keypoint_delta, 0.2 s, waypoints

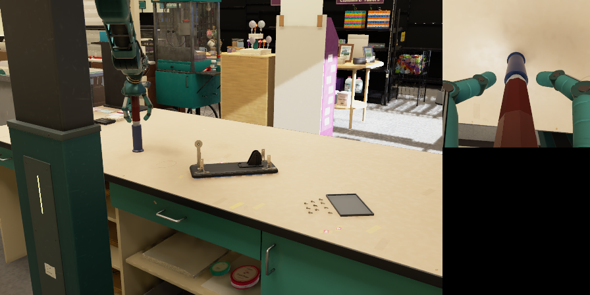R -353 398 1784, 1 100 0, 51 0 -86, 61, tips 0 -39 152, 34 20 152, -34 20 152. Base. Camera 543, 0 28 96, 100 1 0

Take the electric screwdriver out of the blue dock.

R500502499498500504503500496t500500500i500500500m500500500 B500500500
